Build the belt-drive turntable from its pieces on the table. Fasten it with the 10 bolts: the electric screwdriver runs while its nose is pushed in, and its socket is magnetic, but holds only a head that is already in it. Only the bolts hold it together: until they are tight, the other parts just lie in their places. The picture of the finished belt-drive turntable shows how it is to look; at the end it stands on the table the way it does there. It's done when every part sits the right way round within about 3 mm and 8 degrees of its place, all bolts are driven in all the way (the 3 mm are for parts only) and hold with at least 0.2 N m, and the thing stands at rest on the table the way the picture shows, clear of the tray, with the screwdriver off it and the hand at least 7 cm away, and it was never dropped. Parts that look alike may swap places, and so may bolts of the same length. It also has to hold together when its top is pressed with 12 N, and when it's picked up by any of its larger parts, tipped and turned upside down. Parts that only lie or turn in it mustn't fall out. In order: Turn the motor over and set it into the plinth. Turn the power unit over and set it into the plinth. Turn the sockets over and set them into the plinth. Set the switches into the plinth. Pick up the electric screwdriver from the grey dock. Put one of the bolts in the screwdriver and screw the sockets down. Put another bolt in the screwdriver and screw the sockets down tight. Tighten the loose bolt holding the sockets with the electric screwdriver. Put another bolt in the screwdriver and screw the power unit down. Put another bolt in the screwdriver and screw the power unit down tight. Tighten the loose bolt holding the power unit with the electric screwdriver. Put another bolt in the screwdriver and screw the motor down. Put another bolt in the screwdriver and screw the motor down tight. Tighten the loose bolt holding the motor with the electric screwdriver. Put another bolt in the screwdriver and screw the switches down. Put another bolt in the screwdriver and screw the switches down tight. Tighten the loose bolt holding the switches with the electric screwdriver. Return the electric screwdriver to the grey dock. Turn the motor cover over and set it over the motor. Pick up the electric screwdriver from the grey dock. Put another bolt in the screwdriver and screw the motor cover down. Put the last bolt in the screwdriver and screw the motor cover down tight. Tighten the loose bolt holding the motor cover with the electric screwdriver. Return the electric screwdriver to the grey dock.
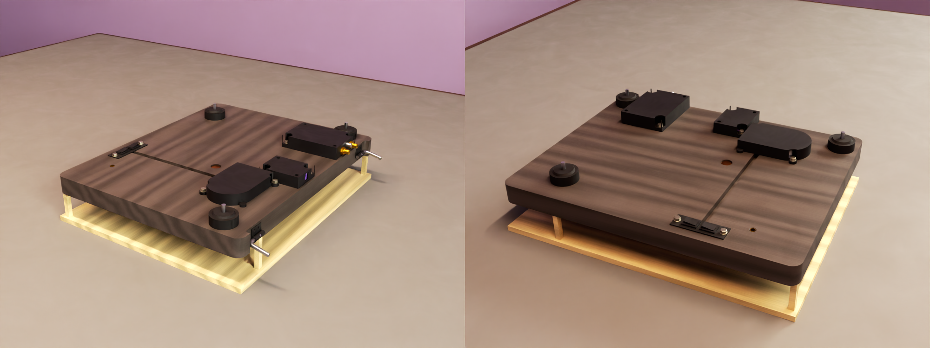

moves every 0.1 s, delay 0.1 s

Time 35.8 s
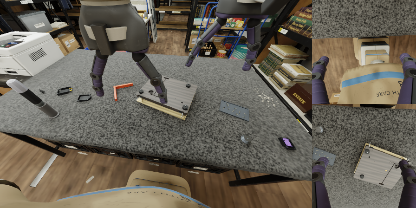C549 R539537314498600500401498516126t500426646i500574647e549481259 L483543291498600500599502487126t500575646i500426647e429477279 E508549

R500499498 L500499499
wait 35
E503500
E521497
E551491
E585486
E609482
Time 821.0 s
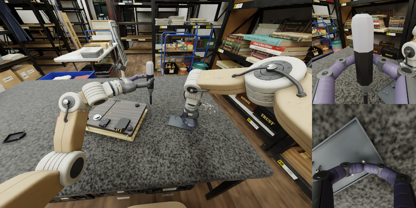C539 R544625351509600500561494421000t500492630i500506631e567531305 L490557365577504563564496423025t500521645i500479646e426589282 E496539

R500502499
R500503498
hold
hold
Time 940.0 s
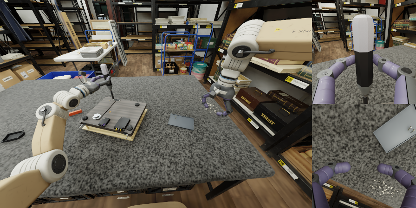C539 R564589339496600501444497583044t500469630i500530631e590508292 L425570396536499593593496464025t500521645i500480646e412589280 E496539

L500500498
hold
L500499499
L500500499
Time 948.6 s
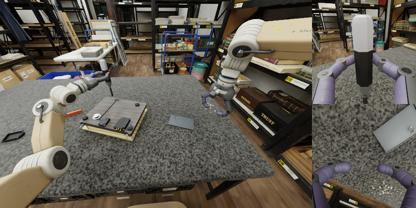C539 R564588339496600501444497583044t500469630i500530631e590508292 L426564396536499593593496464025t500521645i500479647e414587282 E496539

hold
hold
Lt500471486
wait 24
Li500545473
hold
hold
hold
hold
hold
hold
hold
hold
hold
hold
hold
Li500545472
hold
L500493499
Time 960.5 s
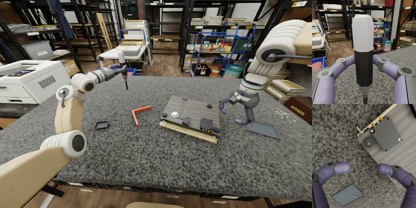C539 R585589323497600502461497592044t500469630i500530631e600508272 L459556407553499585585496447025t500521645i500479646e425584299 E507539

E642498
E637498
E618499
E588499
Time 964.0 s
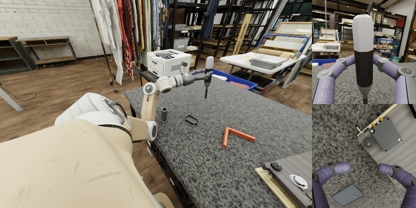C539 R625589216499600504550497587044t500469630i500530631e594508172 L563555380595481524521484404025t500521645i500480646e483603327 E560538

L459497497504504499500e459503509
L460497496504504499500e457500508
L462496495503505500500e458498507
L462495493503506501500e455493508
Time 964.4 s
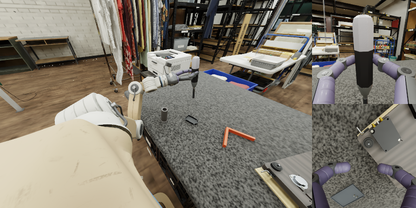C539 R625589216499600504550497587044t500469630i500530631e594508172 L545555379596478518516488402025t500521645i500480646e466604331 E560538

L463495490503508502500e451488508
L464495487503511504500e453483510
L466494484502513505500e456477511
L468494483502514506500e457473510
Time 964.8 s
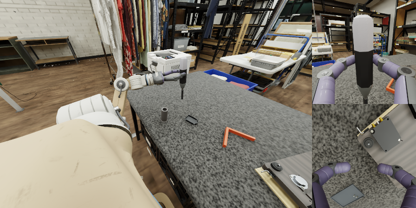C539 R625589216499600504550497587044t500469630i500530631e594508173 L529554375598482505504493400025t500521645i500480646e445600334 E560538

L469494483503514507500e459470509
L471495483502513506500e466470507
L471497483502514506500e468468505
L477501486502511505500e472471502
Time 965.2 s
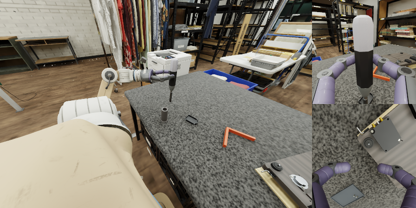C539 R625589216499600504550497587044t500469630i500530631e594508173 L516553368599492485485495401025t500521645i500480646e428588337 E560538

L488507492501506503500
L496510496
L499510498
L499505499
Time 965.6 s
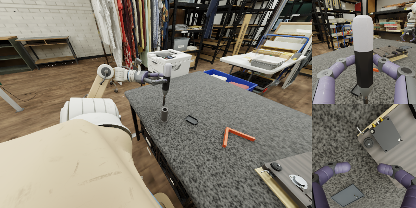C539 R625589216499600504550497587044t500469630i500530631e594508173 L509557364597497475475496403025t500521645i500480646e420582337 E560538

L499500499
hold
L500498498
hold
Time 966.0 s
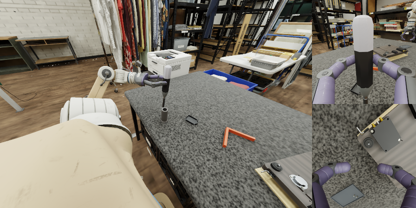C539 R625589216499600504550497587044t500469630i500530631e594508173 L509559364597497475475496403025t500521645i500480646e420582336 E560538

hold
hold
Li500544473
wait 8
L500501499500501499500
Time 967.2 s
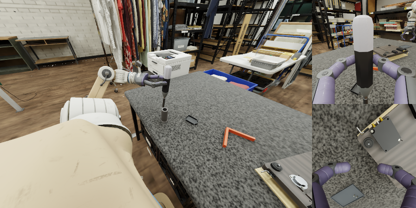C539 R625589216499600504550497587044t500469630i500530631e594508173 L509559364597497475475496403025t500521645i500480646e420582336 E560538

L500506500500501497500
L500511500500500497500
L500516499500500497500
L500522499500500498500
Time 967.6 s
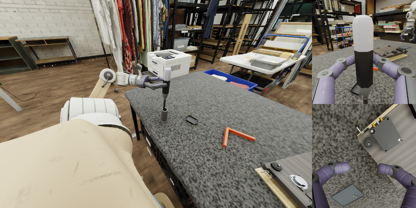C539 R625589216499600504550497587044t500469630i500530631e594508173 L509563364596494474474496404025t500521645i500480646e420584335 E560538

L500526499
L500528499
L500527499
L499523498
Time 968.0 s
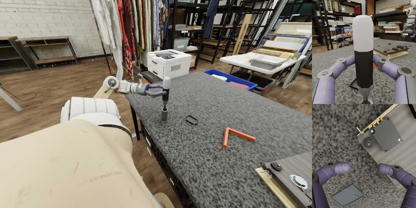C539 R625589216499600504550497587044t500469630i500530631e594508173 L510573364596492474474497404025t500521645i500480646e419586332 E560538

L499517498
L500511498
L500506498
L500501499
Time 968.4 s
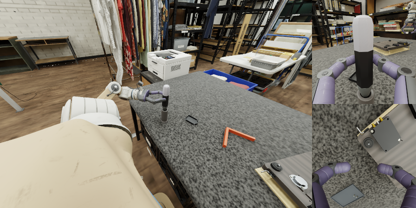C539 R625589216499600504550497587044t500469630i500530631e594508173 L510583364596492474474497404025t500521645i500480646e419586331 E560538

hold
hold
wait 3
L499498498
L499499498
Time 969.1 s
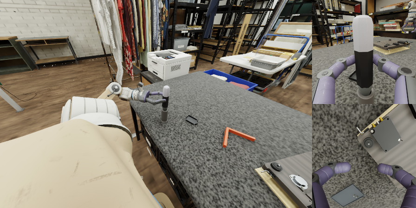C539 R625589216499600504550497587044t500469630i500530631e594508173 L510584364596493474474497404025t500521645i500480646e419586332 E560538

L500500498
L500501499
L500500499
L500500499
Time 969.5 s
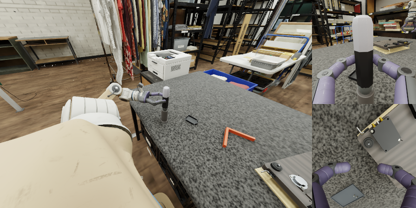C539 R625589216499600504550497587044t500469630i500530631e594508173 L510585364596492474474497404025t500521645i500480646e419586331 E560538

L500498499
L499497499
hold
hold
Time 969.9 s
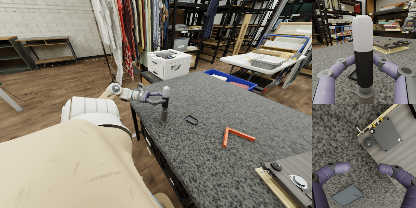C539 R625589216499600504550497587044t500469630i500530631e594508173 L510585364596493474474496404025t500521645i500480646e419586332 E560538

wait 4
L500498498t500480492i500531485
Lt500495499i500508498
Lt500502500i500499500
Lt500503500i500497500
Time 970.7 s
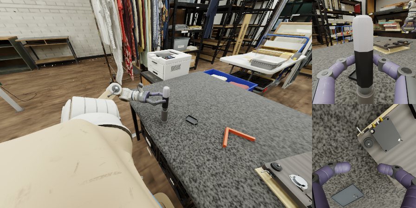C539 R625589216499600504550497587044t500469630i500530631e594508173 L510585364596493474474497404026t500522645i500479646e419586331 E560538

Lt500506500i500493500
Lt500518500i500482500
L499499499t500514500i500484500
Li500490500
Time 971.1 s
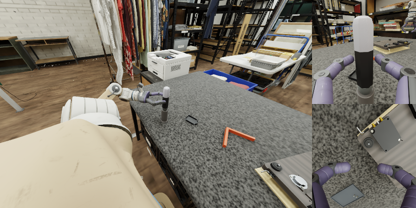C539 R625589216499600504550497587044t500469630i500530631e594508173 L510585364596492474474497404044t500531646i500471647e419586331 E560538

hold
hold
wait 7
L495499500
L490499501
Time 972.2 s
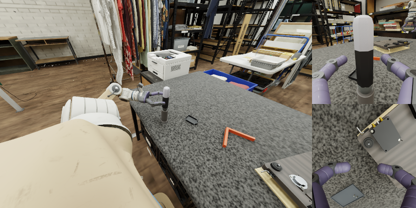C539 R625589216499600504550497587044t500469630i500530631e594508173 L510585364596493474474497404062t500540646i500461647e419586332 E560538

L483499503
L477500505
L470501507
L466501507e484471506
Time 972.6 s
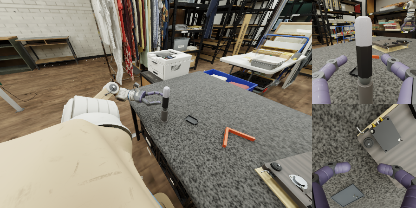C539 R625589216499600504550497587044t500469630i500530631e594508173 L503586366596493474474497404062t500540646i500461647e415582332 E560538

L470500506
L478499504
L488499502
hold
